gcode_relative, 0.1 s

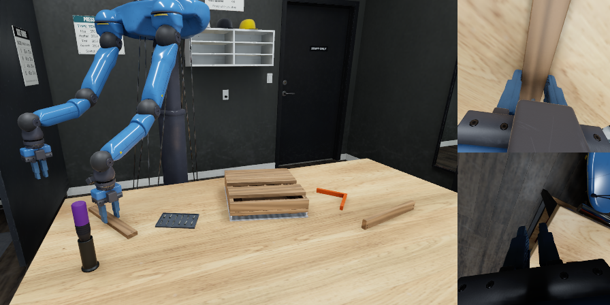R 608 -48 896, 0 0 -100, -100 7 0, 18. L 549 314 782, 0 0 -100, 99 -13 0, 37. Base. Camera 1064 1186 1317, -80 -52 -30, -54 84 -1

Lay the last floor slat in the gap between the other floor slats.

T1 G91 G1 X-0.5 Y1.3 Z-0.1 A0.3 B0.2 C0.0 S17.9
T2 G91 G1 X-0.1 Y0.0 Z0.9 A0.0 B0.0 C0.0 S0.0
